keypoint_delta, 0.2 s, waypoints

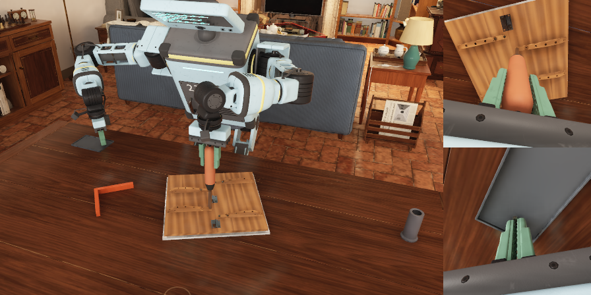R -496 766 1389, 5 100 2, -38 0 93, 4. L -31 589 944, 0 100 0, -94 0 34, 32. Base. Camera 784, 0 50 87, 100 -1 0

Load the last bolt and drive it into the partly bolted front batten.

R496500502502499495497499506 L500505499530501491471501512 B500500500
